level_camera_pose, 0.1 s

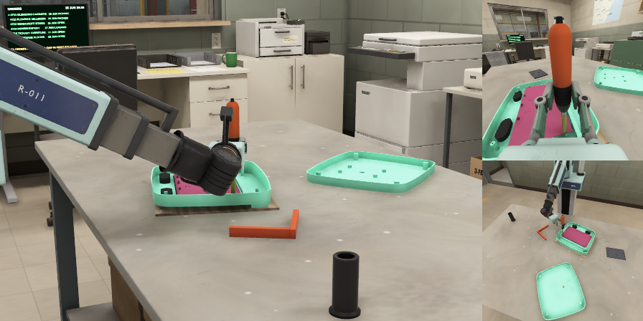R -23 325 1516, 11 -3 99, 99 1 -11, 29. Base. Camera 473, 0 23 97, 100 1 0
R494581629511497599599501489029 B500500500

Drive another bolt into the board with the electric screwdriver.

R494582629511499599599500489000
